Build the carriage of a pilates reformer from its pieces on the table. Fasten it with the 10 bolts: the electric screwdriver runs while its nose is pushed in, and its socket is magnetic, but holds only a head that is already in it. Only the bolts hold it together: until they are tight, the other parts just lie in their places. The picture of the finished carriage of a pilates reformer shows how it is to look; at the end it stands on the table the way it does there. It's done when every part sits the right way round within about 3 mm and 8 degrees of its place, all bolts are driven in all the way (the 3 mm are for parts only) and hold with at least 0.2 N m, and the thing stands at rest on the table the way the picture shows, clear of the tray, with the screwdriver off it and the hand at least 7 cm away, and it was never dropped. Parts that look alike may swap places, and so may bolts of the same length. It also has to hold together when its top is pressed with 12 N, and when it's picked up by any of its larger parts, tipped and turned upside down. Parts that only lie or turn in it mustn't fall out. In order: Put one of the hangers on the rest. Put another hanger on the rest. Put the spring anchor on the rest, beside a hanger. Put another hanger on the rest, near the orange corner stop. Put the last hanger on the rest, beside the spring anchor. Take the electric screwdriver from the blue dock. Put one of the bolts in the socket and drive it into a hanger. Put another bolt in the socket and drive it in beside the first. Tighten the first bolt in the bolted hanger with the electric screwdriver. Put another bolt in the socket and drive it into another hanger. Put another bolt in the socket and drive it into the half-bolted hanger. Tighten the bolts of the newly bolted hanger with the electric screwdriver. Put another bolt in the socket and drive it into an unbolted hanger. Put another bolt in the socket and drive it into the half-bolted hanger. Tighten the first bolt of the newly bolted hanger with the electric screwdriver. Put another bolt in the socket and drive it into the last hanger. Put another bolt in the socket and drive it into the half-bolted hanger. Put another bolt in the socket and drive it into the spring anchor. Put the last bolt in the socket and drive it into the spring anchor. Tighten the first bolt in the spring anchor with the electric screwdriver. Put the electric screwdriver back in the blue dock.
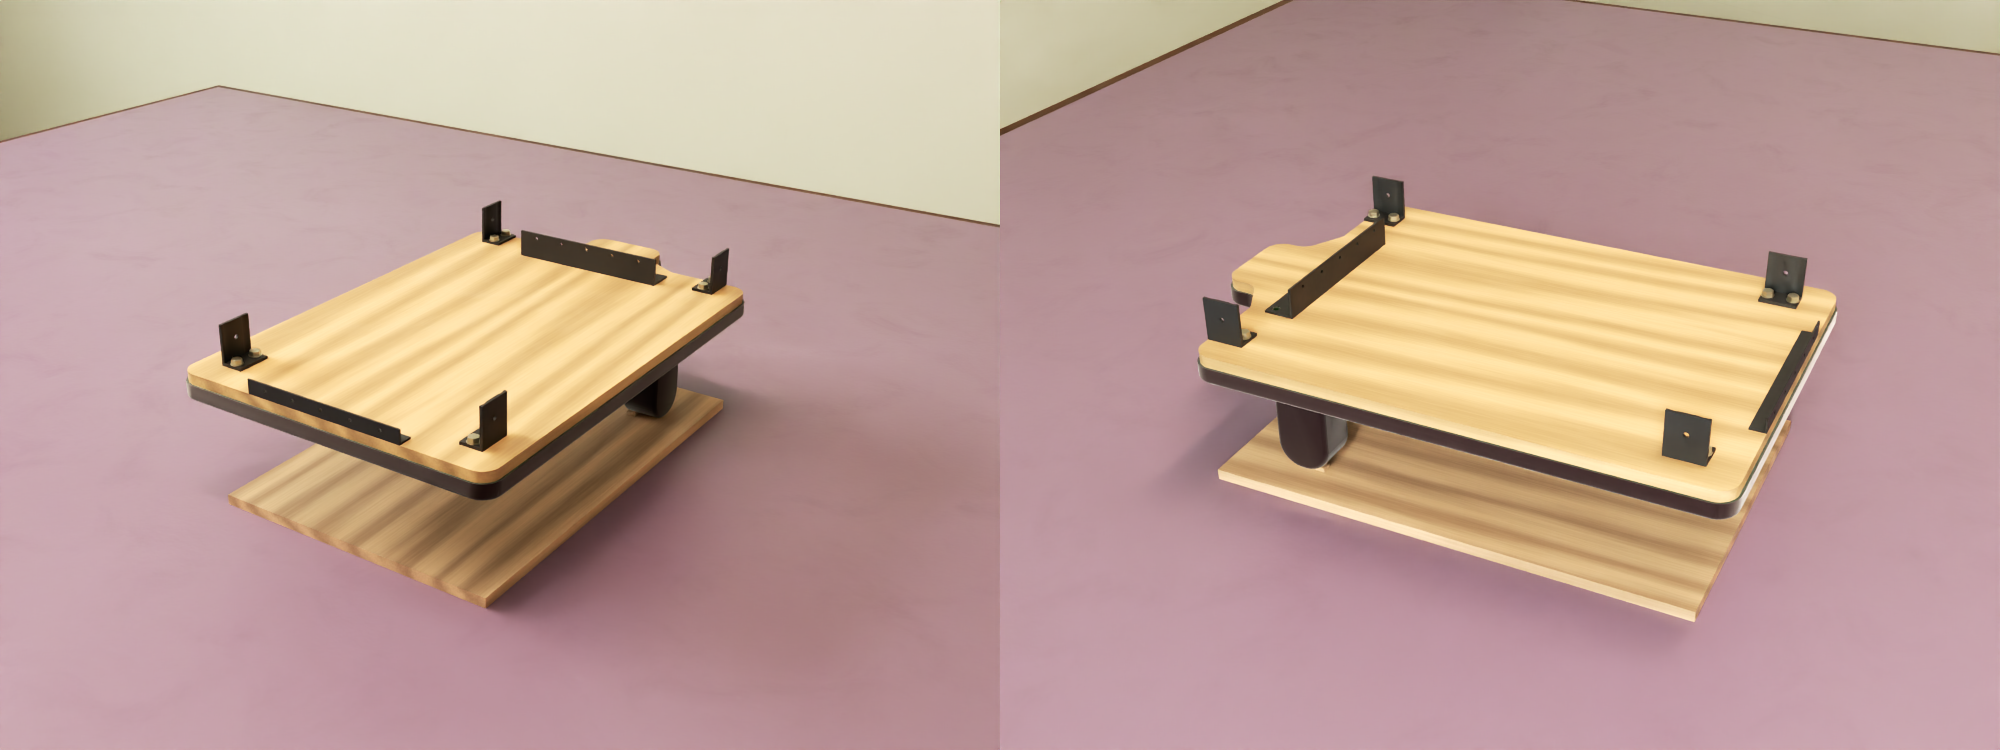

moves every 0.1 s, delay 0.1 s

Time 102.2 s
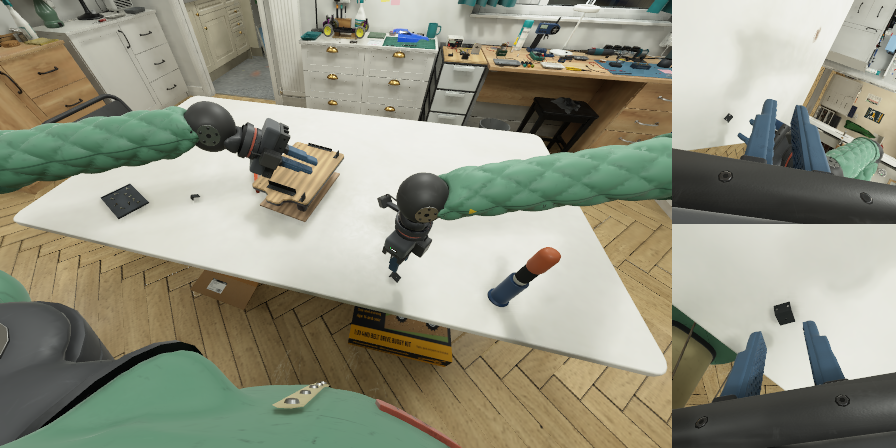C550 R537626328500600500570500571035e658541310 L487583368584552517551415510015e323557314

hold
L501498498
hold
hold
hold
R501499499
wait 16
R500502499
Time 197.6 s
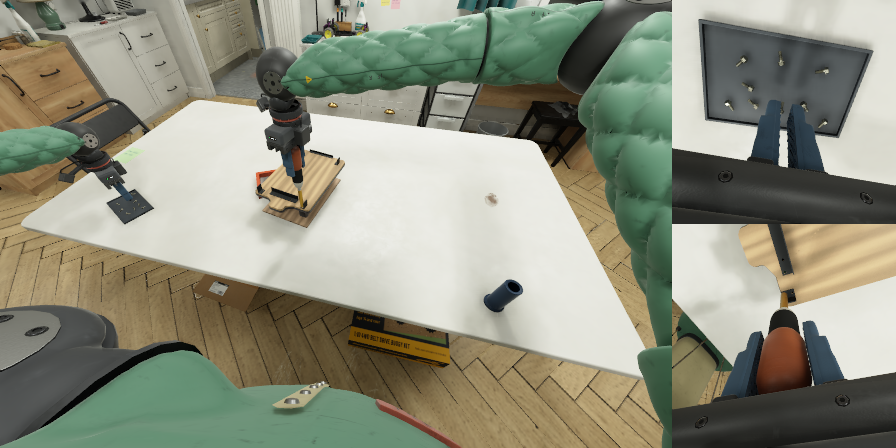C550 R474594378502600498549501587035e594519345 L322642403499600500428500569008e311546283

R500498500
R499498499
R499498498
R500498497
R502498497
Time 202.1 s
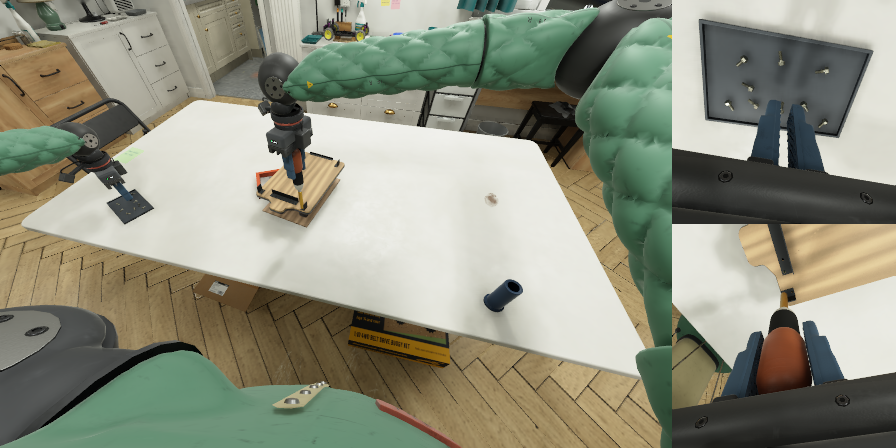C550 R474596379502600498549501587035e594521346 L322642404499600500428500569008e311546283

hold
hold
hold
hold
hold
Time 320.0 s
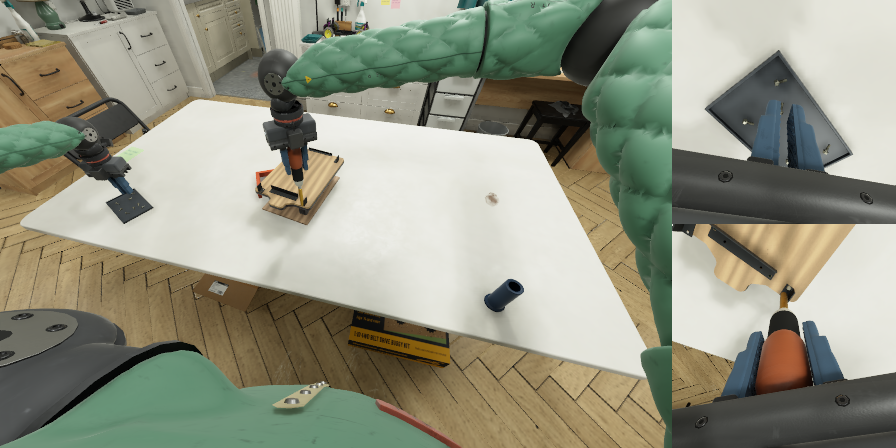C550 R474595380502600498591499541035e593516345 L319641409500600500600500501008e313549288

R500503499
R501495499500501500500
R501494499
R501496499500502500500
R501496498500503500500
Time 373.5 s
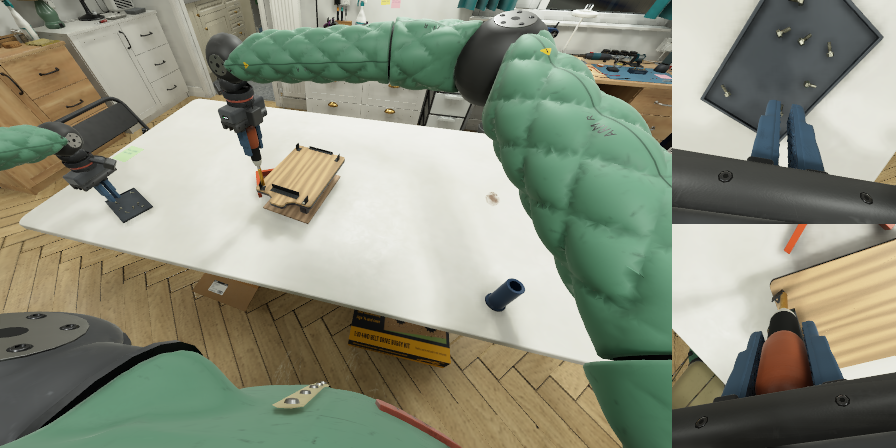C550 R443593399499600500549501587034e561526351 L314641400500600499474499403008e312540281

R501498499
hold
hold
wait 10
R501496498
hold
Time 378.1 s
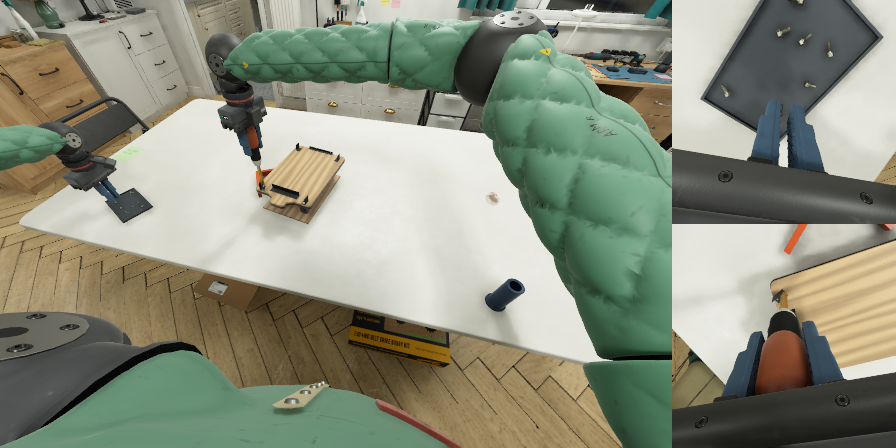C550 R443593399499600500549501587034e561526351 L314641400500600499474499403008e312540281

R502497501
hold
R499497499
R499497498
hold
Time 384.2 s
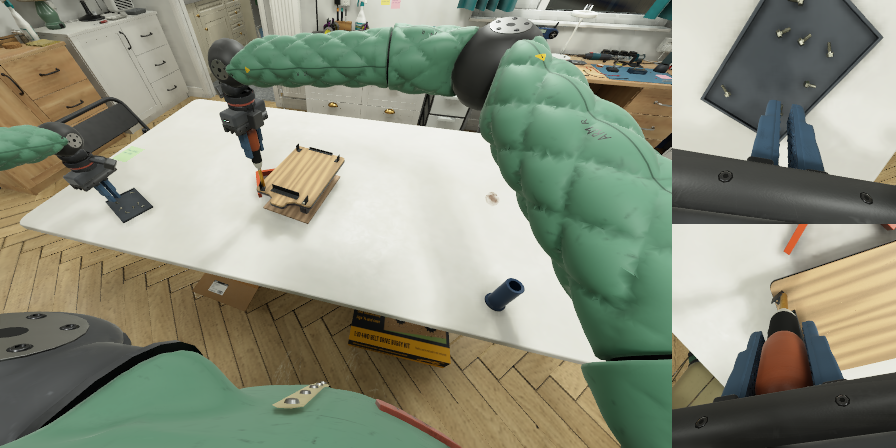C550 R443596400499600499549501587034e561528352 L314641401500600499474499403008e311540281

hold
hold
hold
hold
R501502498
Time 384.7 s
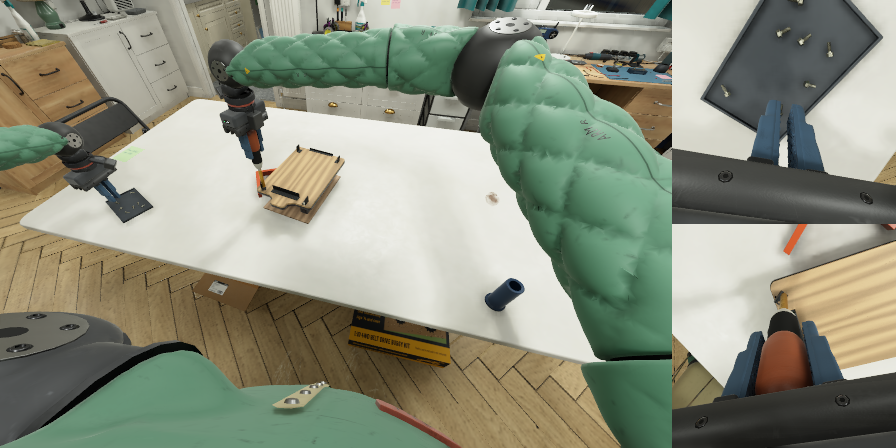C550 R443596400499600499549501587034e561528352 L314641401500600499474499403008e311540281

hold
R501502499
hold
hold
hold
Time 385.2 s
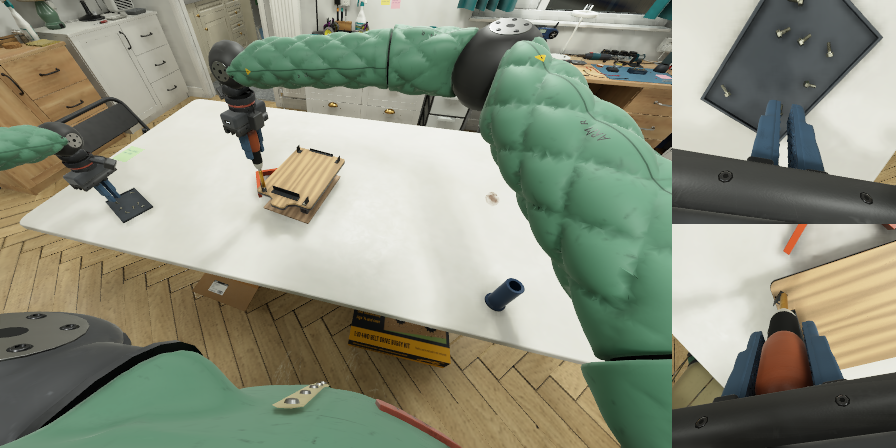C550 R443596400499600499549501587034e561528352 L314641401500600499474499403008e311540281

hold
hold
hold
R500502499
hold
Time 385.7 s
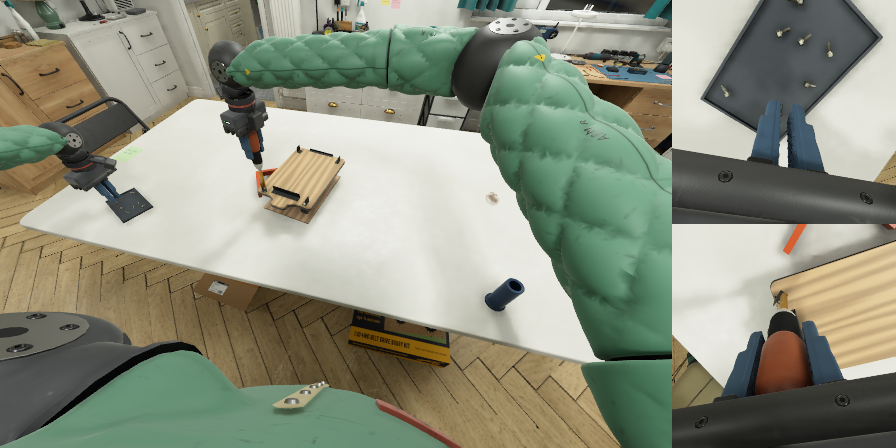C550 R443596400499600499549501587034e561528352 L314641401500600499474499403008e311540281

hold
hold
R500502499
hold
hold
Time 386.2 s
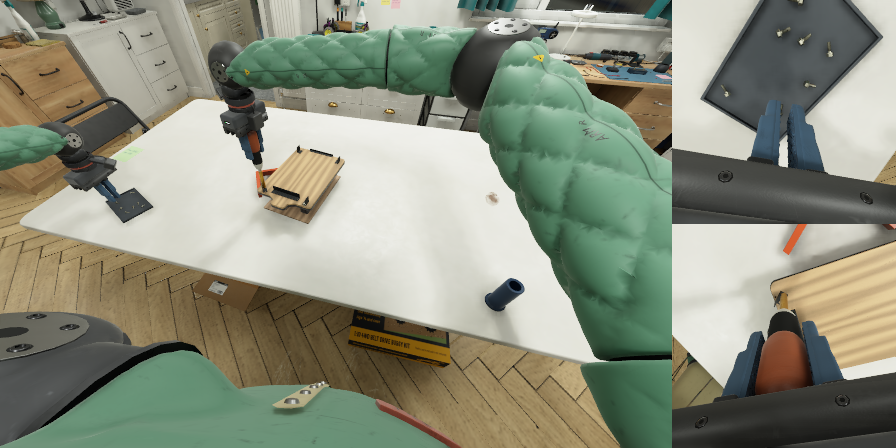C550 R443597400500600499549501587034e561528352 L314641401500600499474499403008e311540281

R500500498
R500499498
R500497498
R501495498
R501495498
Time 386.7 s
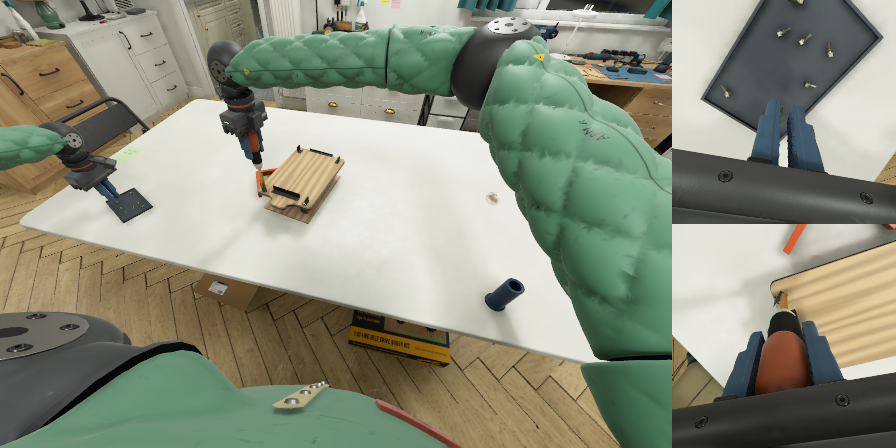C550 R443596400500600499549501587034e561527352 L314641401500600499474499403008e311540281

R501495499
hold
hold
hold
hold
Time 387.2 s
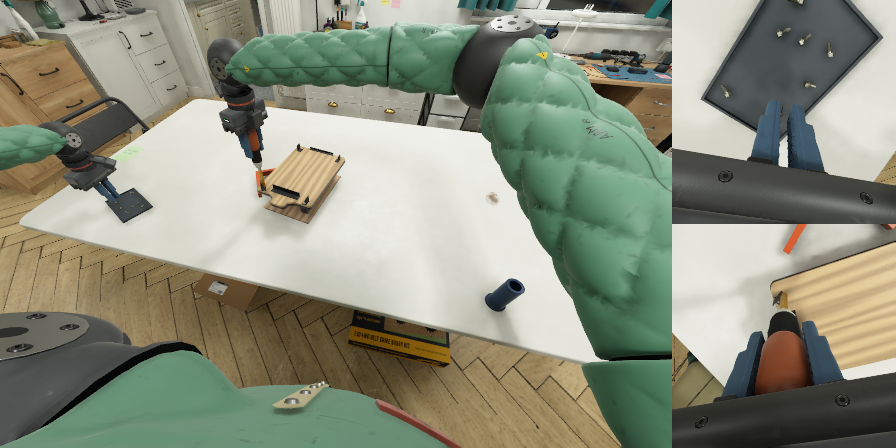C550 R443595400500600499549501587034e561527351 L314640400500600499474499403008e311540281

hold
hold
hold
hold
hold
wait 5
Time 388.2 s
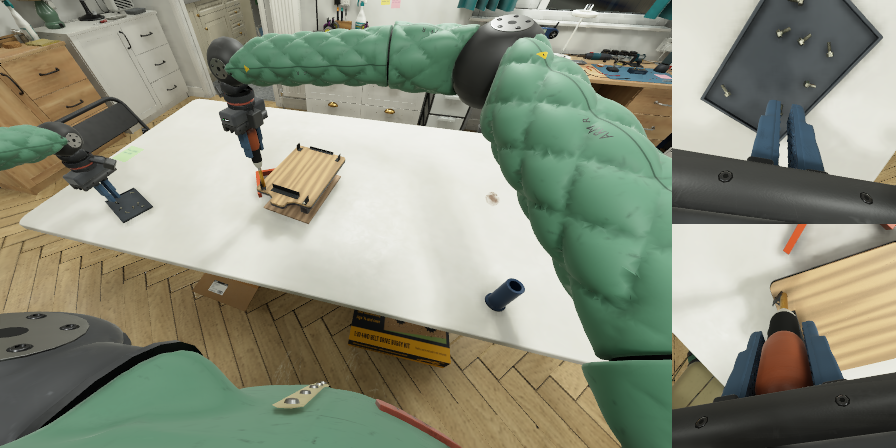C550 R443595400500600499549501587034e561527351 L314641400500600499474499403008e311540281

hold
hold
hold
hold
R501497498
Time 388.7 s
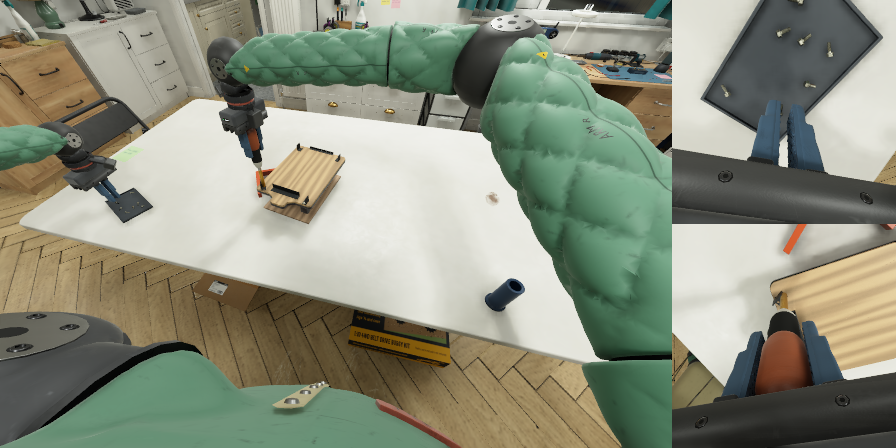C550 R443595400500600499549501587034e561527351 L314641400500600499474499403008e311540281

hold
R501496499
hold
hold
hold
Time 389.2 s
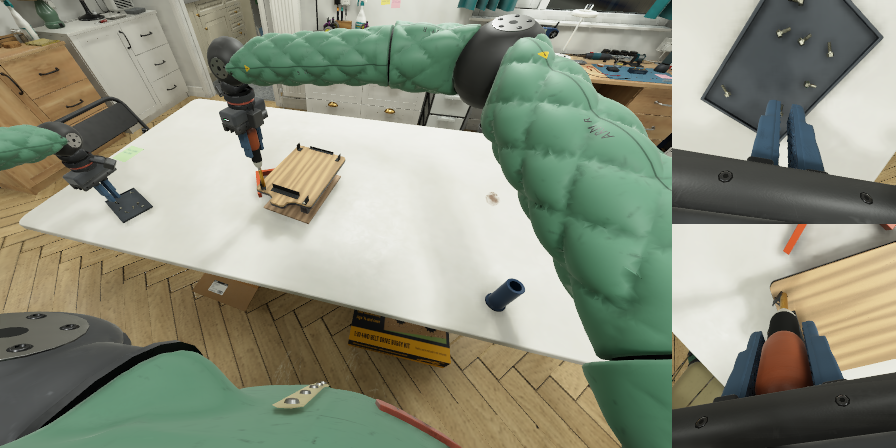C550 R443595399499600499549501587034e561527351 L314641400500600499474499403008e312540281

hold
hold
hold
hold
hold
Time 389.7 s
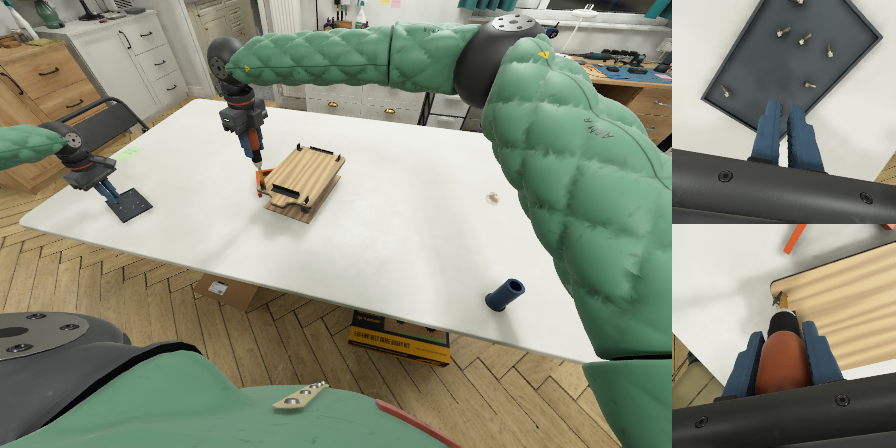C550 R443595399499600500549501587034e561527351 L314641400500600499474499403008e312540281

hold
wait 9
L500500499500501500500
L500506499500503500500
R501496499500499500500 L500510499501503500500
L501509500501502500500
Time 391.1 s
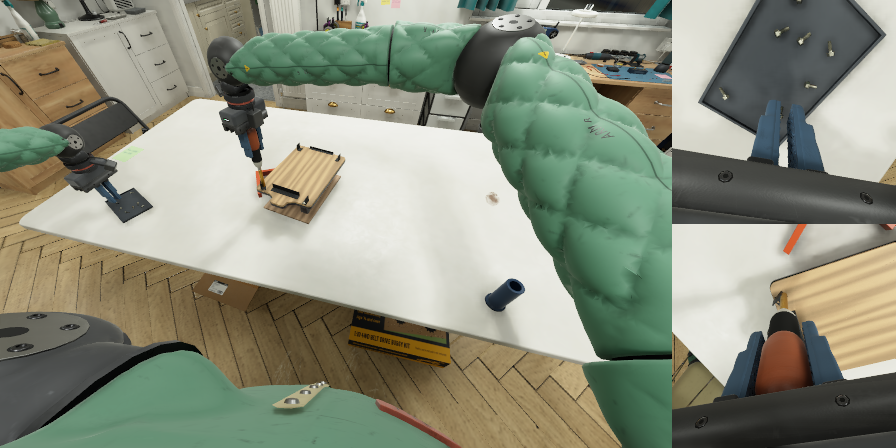C550 R443595399499600500549501587034e561527351 L314643400500600499472499404008e312540281

R501495499500499500500 L501506500
R502495499 L501504499
R502495499 L500503498
R501495498
R501495498 L501498499
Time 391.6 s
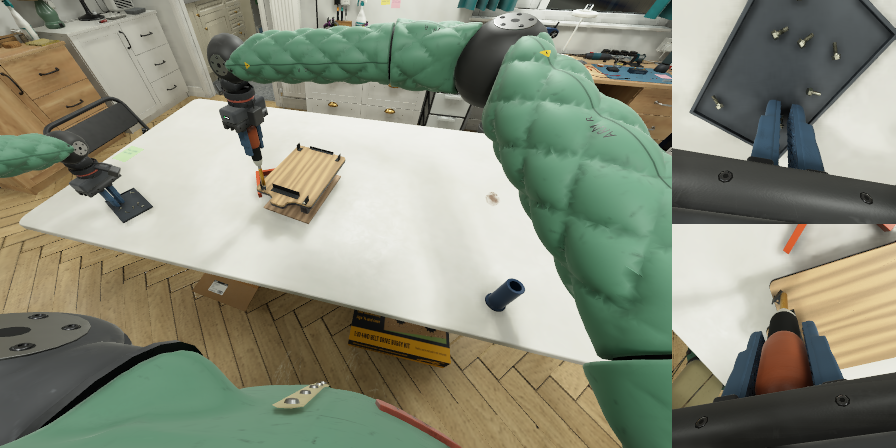C550 R443594400499600499548501588034e562526351 L313647400500600500471500404008e312542282

hold
L501498499500500500491
hold
hold
hold
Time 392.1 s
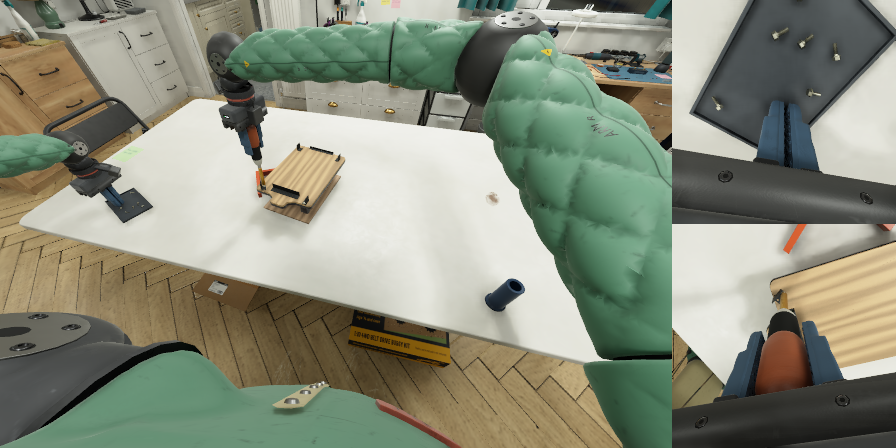C550 R443593400499600499548501588034e562526351 L314647400500600500471500404002e312542282

hold
hold
hold
hold
hold
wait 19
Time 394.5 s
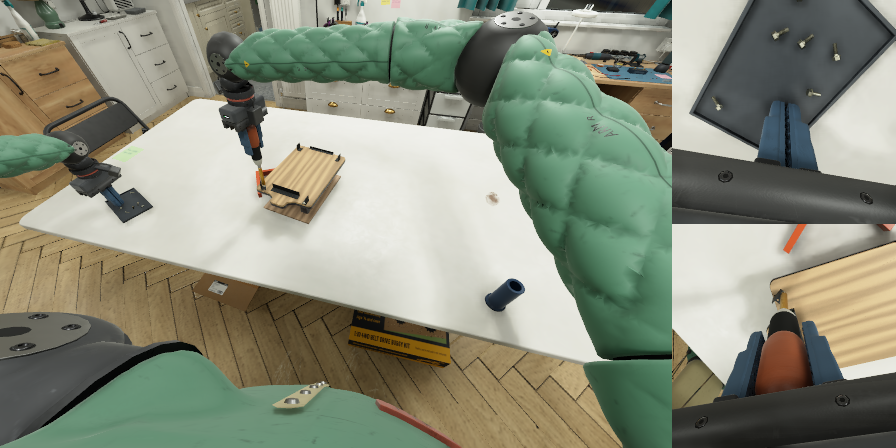C550 R443593400499600499548501588034e562526351 L314647400500600500471500404002e312542282

hold
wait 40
L501495499
L501491499
L506487499500497500500
L512483498500492499500
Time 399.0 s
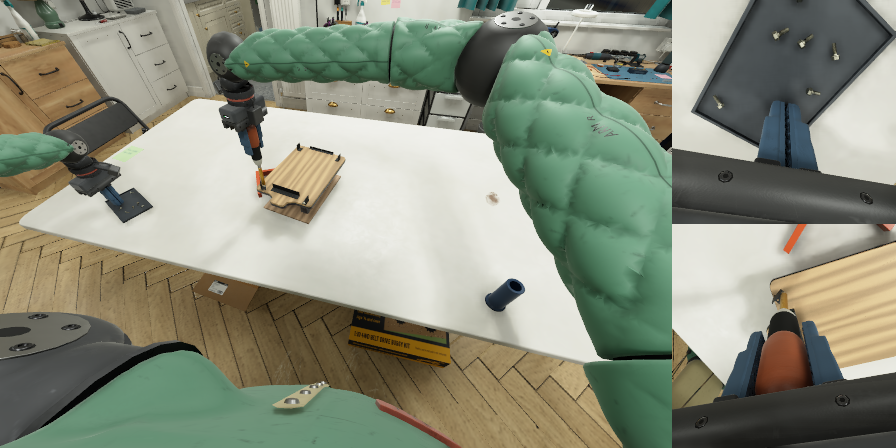C550 R443593400499600499548501588034e562526351 L314646400500600500471500404002e312541282

L521482498500485497500
L530482497499479495500
L538485497499474494500
L543486498498470492500
L545487498497468492500e500512506
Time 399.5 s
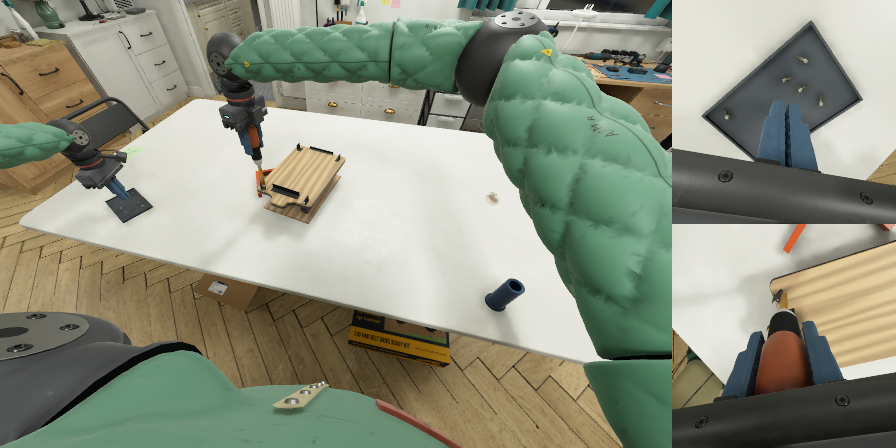C550 R443593400499600499548501588034e562526351 L327638400506600500502500400002e311539280

L546487498496467492500
L546487498496467492500
L546487498495467492500
L545486498494467491500
L545487496493468491500
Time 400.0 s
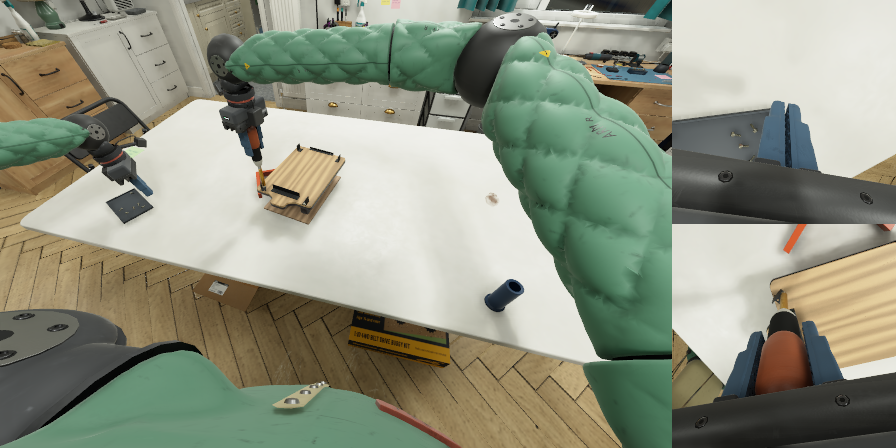C550 R443594400499600499548501588034e562526351 L350633399520598501557490419002e311540280

L544488496492469491500
L544488497491469491500
L544488498490469491500
L544488498490470492500
L545488497489470492500
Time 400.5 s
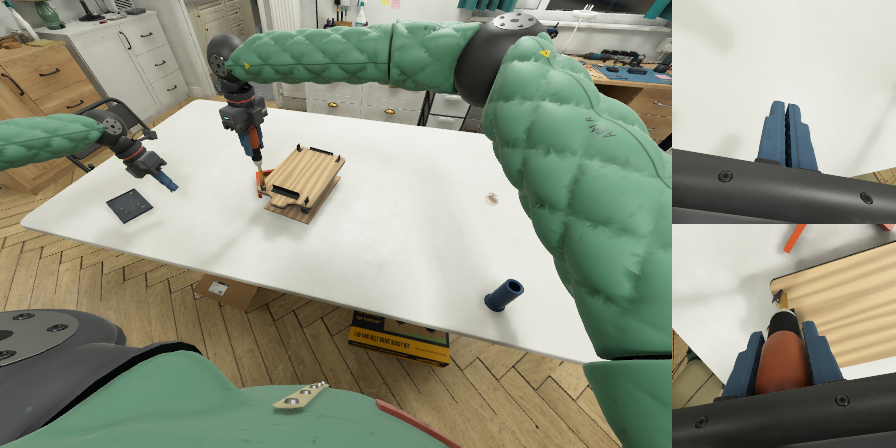C550 R443594400499600499548501588034e561526351 L374627398534594503589469468002e311542282

L545487496488470491500
L544486496487470491500
L544486496486470490500
R500495498 L545486497485471490500
R500490498 L544487497484472491500
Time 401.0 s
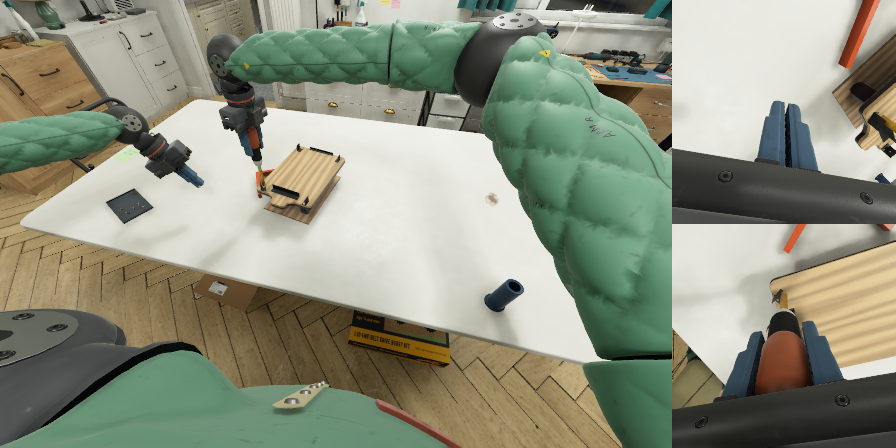C550 R443594400499600499548501588034e561526351 L395622396545589504587455521002e312545285

R503484499500500501500 L545487497484473491500
R507478499500500503500 L542487498485474491500
R514472498500500506500 L542487498484474491500
R522468495499500509500 L540489499483476491500
R532470495498501513500 L538490498484479492500
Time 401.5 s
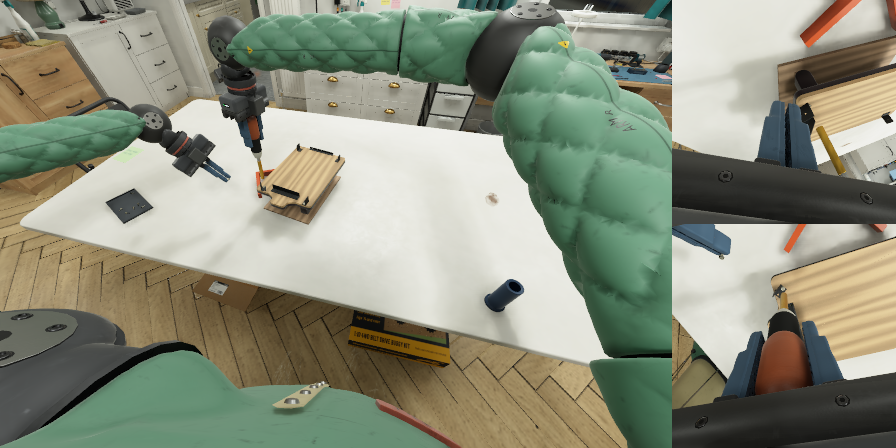C550 R446585399495600499548503588034e567523350 L421615395558581506551459576002e314552292

R538473495497501517500 L536490497485480493500
R540476496497500518500 L532490497486482493500e506511515
R539475495498500517500 L529491498487484494500
R534479495498500516500 L525491499488486494500
R530483495498500514500 L525492498488487494500
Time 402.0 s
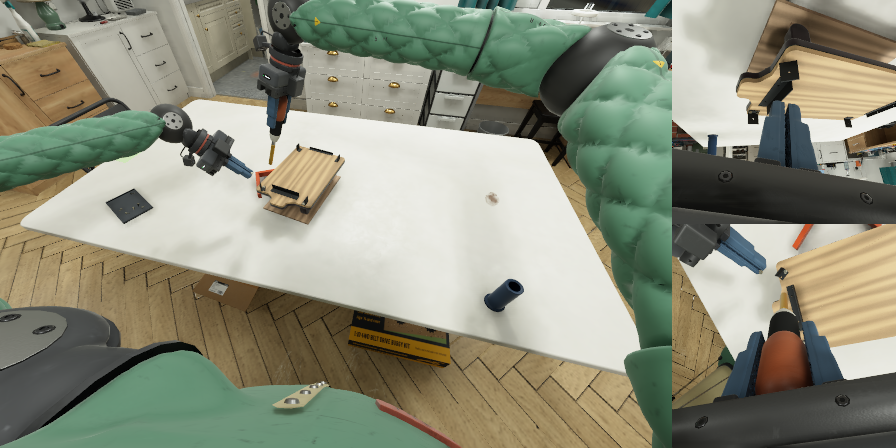C550 R464572397467594496545519587034e597529346 L438611395566575506515479596002e316557298

R519493495498500510500 L522492498490488495500
R508501497499501506500 L519493498491489496500
R499509497499500504500 L515494498493492496500
R494513498 L510496499495495497500
R493513498 L506497499497497499500
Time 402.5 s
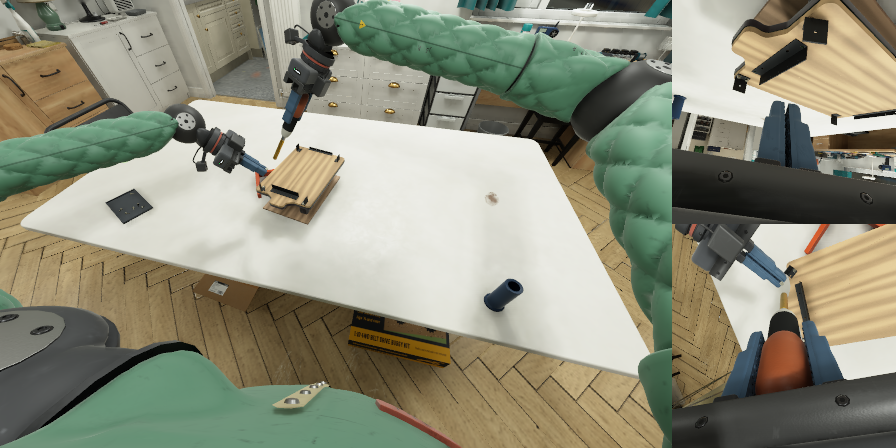C550 R472569396452588494542528586034e611538342 L448608394571570507494496600002e318561303

R495507498
R498502498
hold
R501498499
L500498499
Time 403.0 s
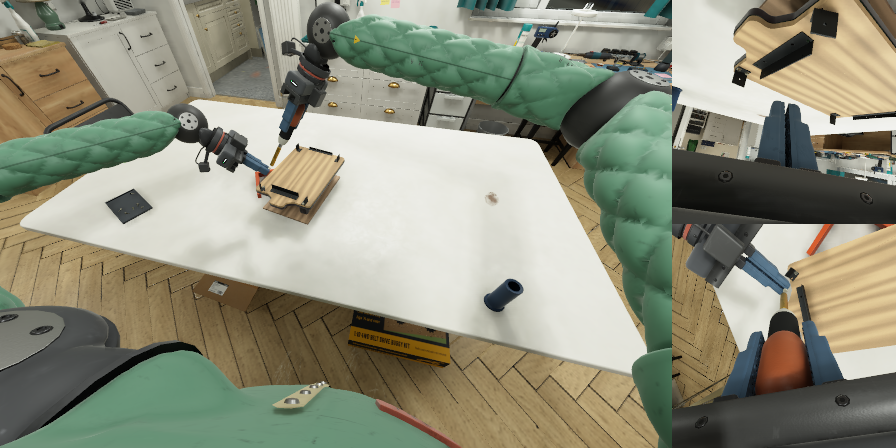C550 R469575396451587494541529586034e609541343 L450607394572570507491500600002e319561304

hold
hold
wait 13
R500498499
R497500501
R495502501
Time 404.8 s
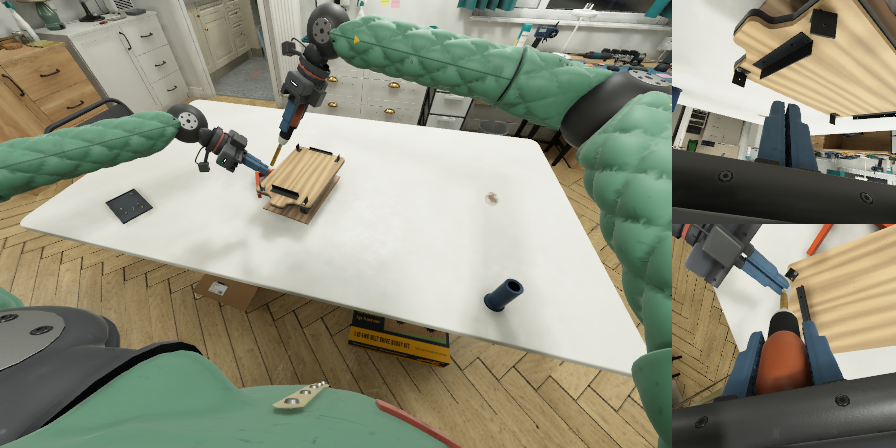C550 R469575396451587494541529586034e609541343 L450607394572570507491500600002e319561304

R496502500
R498501498
R500501498
R500500498
hold
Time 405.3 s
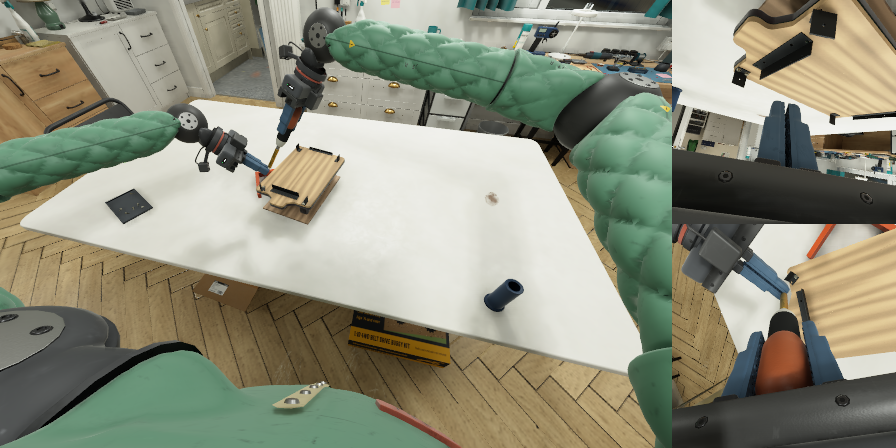C550 R467577396451587494541529586034e608542344 L450607394572570507491500600002e319561304

R499498498
R500498497
L501497499
R502499498
hold
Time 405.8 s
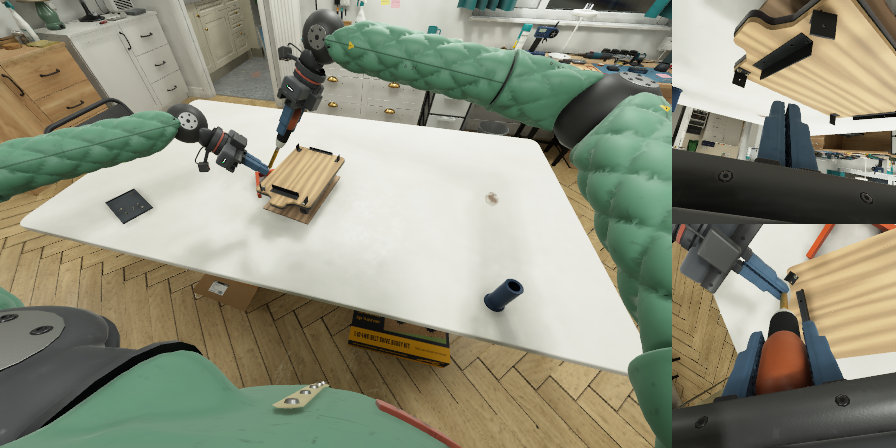C550 R467577396451587495541529586034e608542344 L450607394571570507491500600002e319561304

R501500500
R499499500
hold
R499500497
R498503497
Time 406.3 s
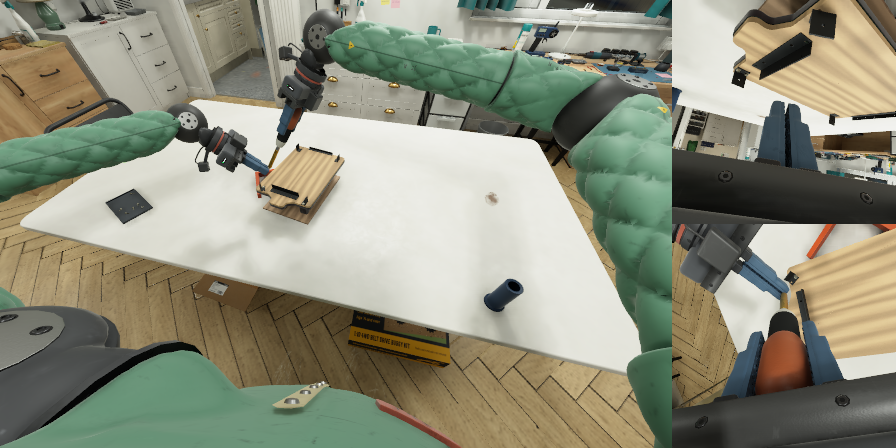C550 R467577397451587494541529586034e607542344 L450607395571570507491500600002e319561304

R497505498
R497504498
hold
R499501498
R500500498
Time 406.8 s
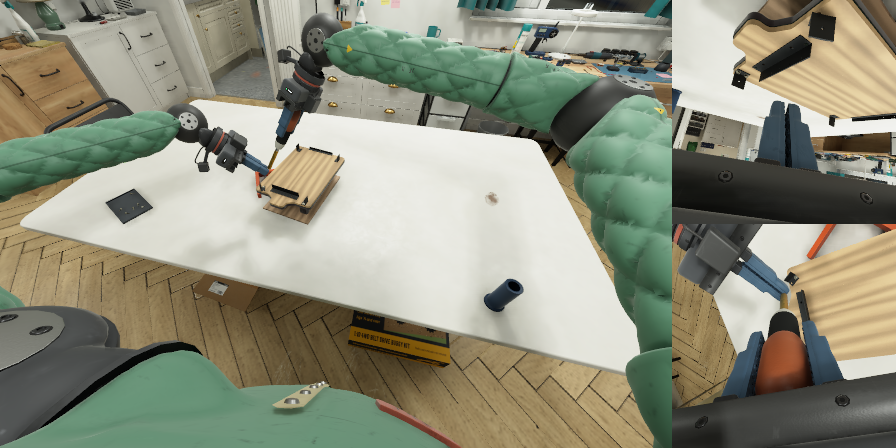C550 R466579396451587494541529586034e607543344 L450608394571570507491500600002e319561304

R501498499
R502496499e496500502
Le502504504
Re494502502
hold
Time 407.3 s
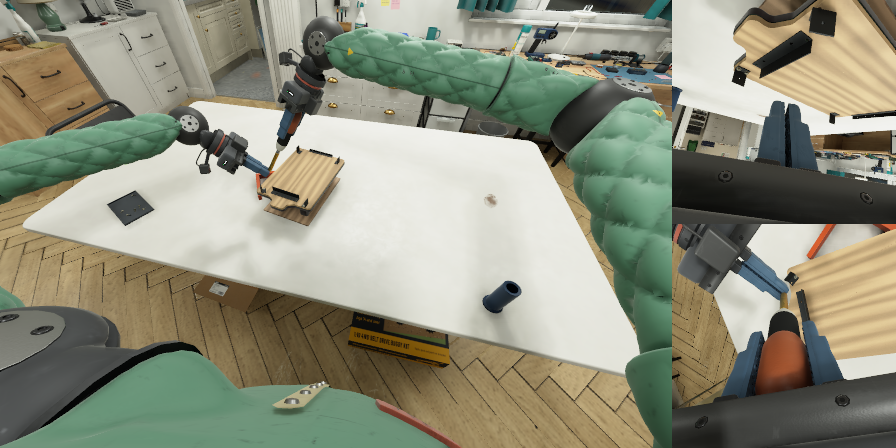C550 R467579396451587494541529586034e607544344 L450608395571570507491499600001e319562304

hold
hold
hold
hold
hold
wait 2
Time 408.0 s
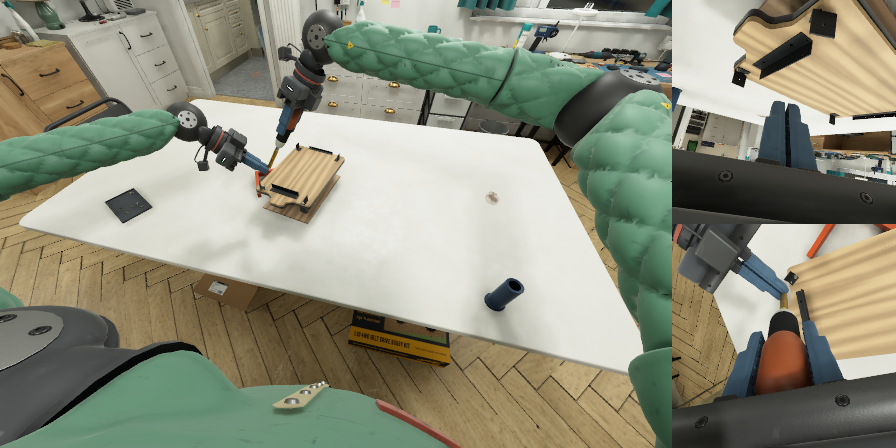C550 R467577396451587494541529586034e607541344 L450607395571570507491500600001e319561304

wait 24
L501499499500500500514
L501499499500500500508
hold
hold
L501498498
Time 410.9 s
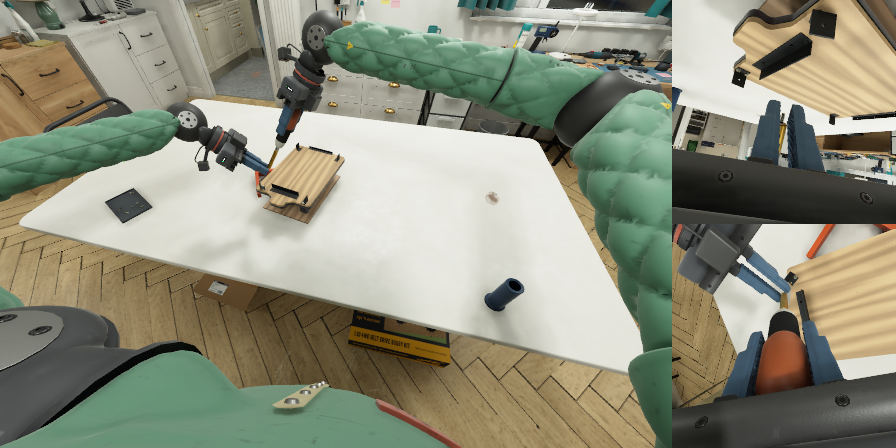C550 R466578396451587494541529586034e607541344 L450607395571570507491500600008e319561304

R502495498 L498497498
R503493499 L494497498501500500500
R500491499501501498500 L485498498503503502500
R495492498501500494500 L476499497505506504505
R486495498501500489500 L465503498509510506500
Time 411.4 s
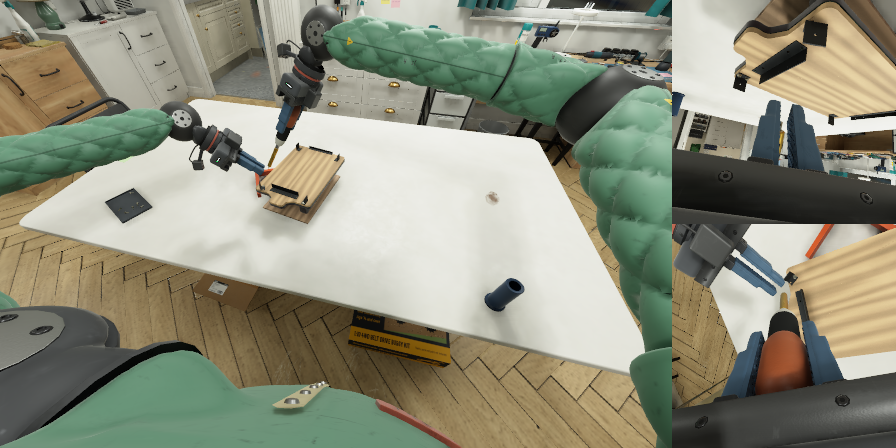C550 R466576396453588495542528586034e607540344 L445606394570571507494497600008e317559301

R477501498502500485500 L456506500512514509500
R467505498502500481500 L451508502514518511500
R463509499502500479500 L451509502514519512500
R465510499503500481500 L448511501514520513500
R473510499503500484500 L449510499514521513503
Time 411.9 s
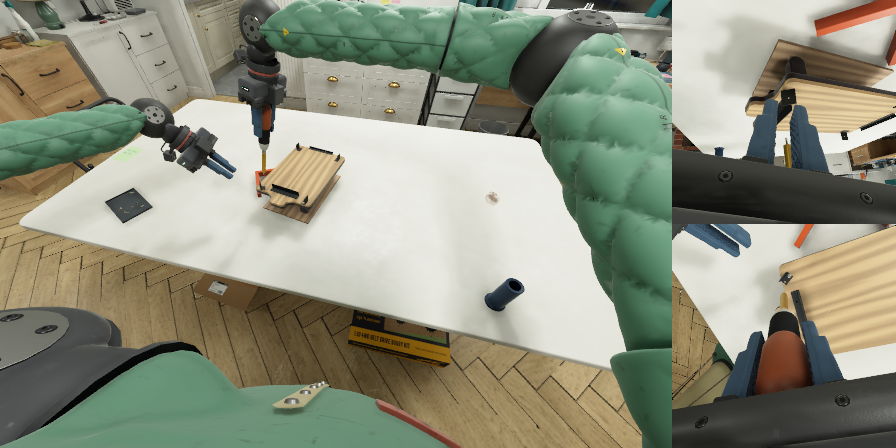C550 R453578397480598496548513587034e582525349 L424611395560580506521477595013e314551292

R483509499502500489500 L449510499513523513500
R489509498501500493500 L449511500512523513496
R496507499501500497500 L449511501511523513500
R499506499 L450510502510523513500
L447511501509524513500
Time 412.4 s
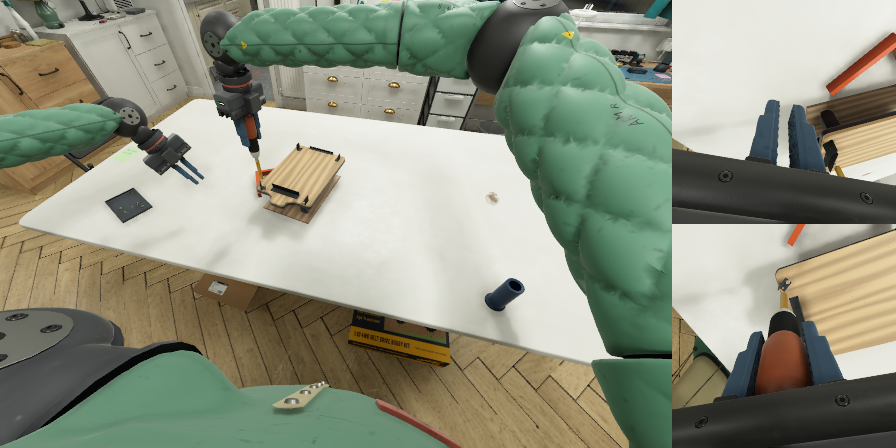C550 R444585397498600499549502587034e564521350 L393618396541591504567467567010e312545285

R500499498 L447511500508525512500
L448510500506524512500
L449509500506524512500
L452510500505524511500
L454510500504523511500
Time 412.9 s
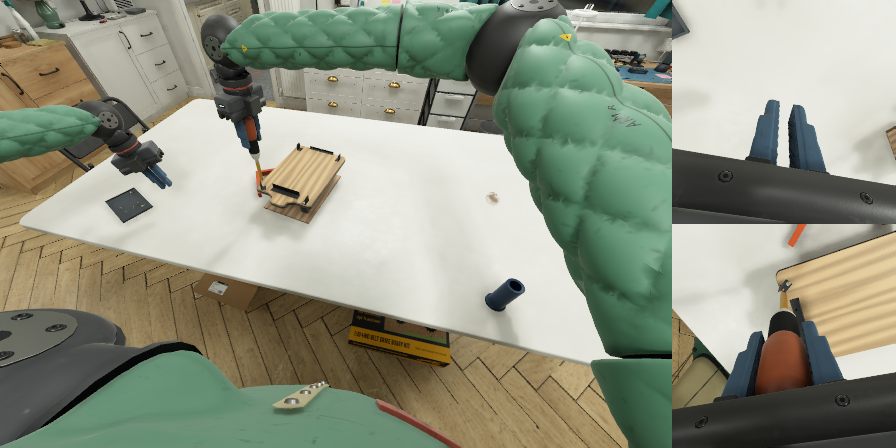C550 R444586397498600499549502587034e564522350 L368624397523597502592477530010e311540280

L457509501503521510500
L461506501502519509500
R501497499500500499500 L466505500501517508500
L469505500501515507500
L474508500500513506500
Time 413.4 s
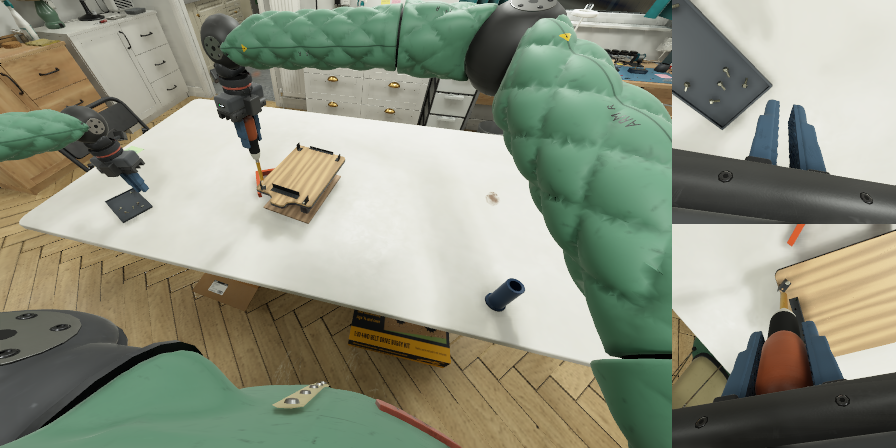C550 R444586397499600499549501587034e563521350 L344629398507600500599494490010e311538279

L480510500500511505500
L487511499500507504500
L491511499501504503500
L496510498
L499506498
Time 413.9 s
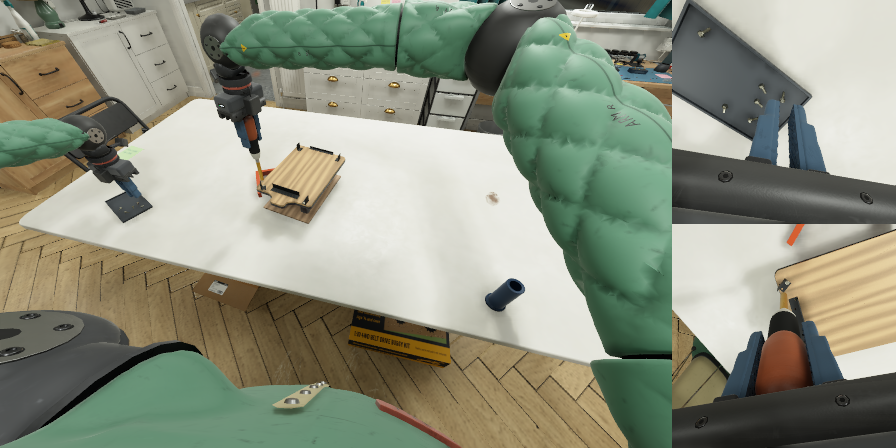C550 R444586397499600499549501587034e563521350 L335635399500600500597500475010e311539280

L501502498500500500500
L501499499
hold
hold
hold
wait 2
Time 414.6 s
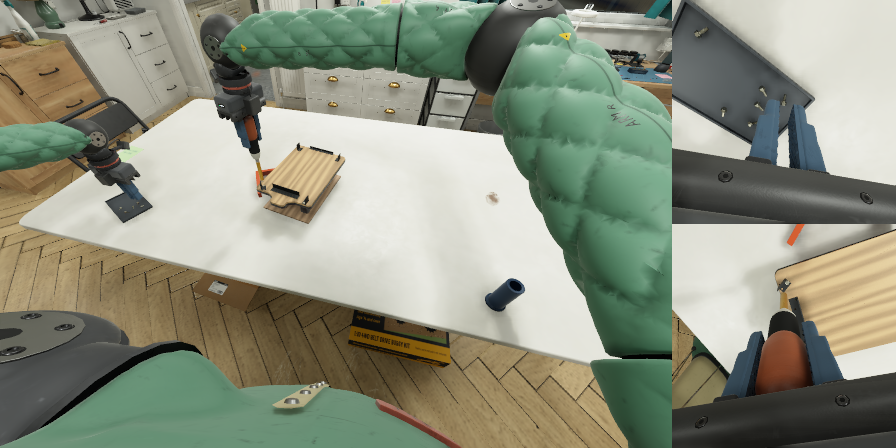C550 R444586397499600499549501587034e563521350 L335637398500600500597500475010e311540280

hold
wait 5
R501501498
R500506497
R501509498
R502508498
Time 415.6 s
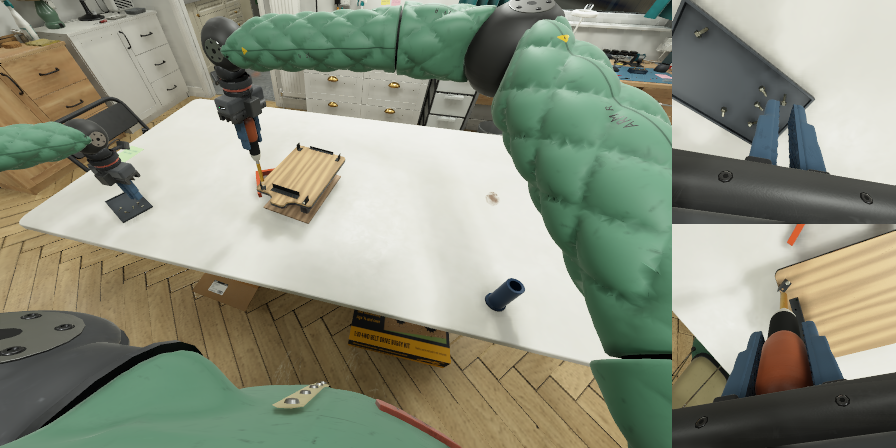C550 R444587396499600499549501587034e563522351 L335637398500600500597500475010e311540281

R501507498
R500505498
R500503499
R500502499
R501501498
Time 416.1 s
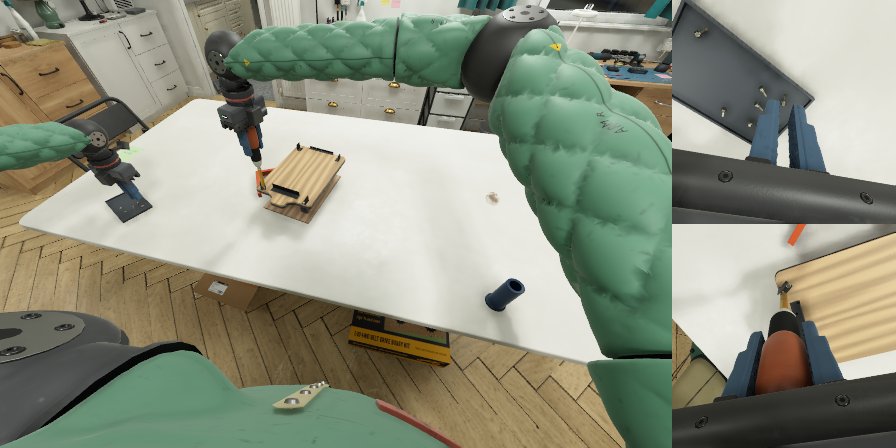C550 R444592396499600499549501587034e563525351 L335637398500600500597500475010e311540280

R502499499
hold
R500499500
R499499499
R498499498
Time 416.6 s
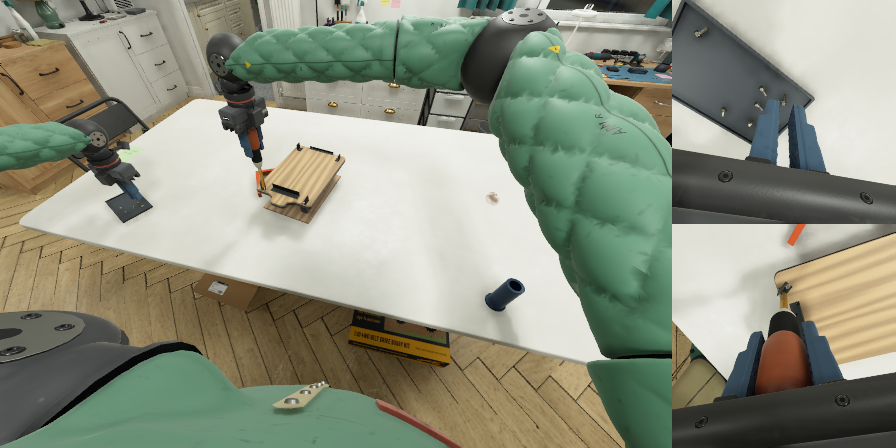C550 R444593397499600499549502587034e563525351 L335637398500600500597500475010e311540281

R500499497
R502499497
hold
R501499499
R499499500
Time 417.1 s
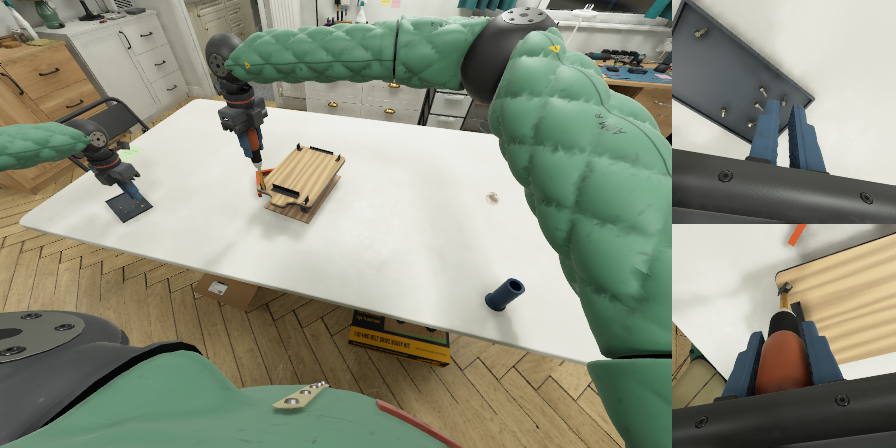C550 R444593396499600499549501587034e563525351 L335638398500600500597500475010e311540281

R498498499
R498498499
R498498499
R498498499
R498497499
